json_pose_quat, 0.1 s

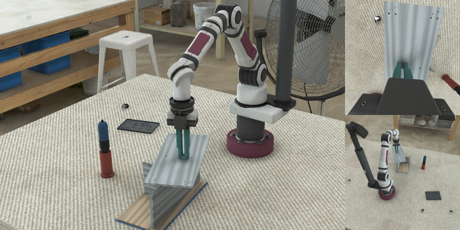R 447 36 182, 0 1 -100, 43 -90 -1, 7. Camera 1475 824 887, -71 -57 -41, -61 79 -3
{"arm": {"position": [0.447, 0.036, 0.182], "rotation": [0.004, -0.975, -0.221, 0.001], "gripper": 0.007}}

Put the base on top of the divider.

{"arm": {"position": [0.458, -0.010, 0.174], "rotation": [0.000, -0.992, -0.126, 0.001], "gripper": 0.000}}
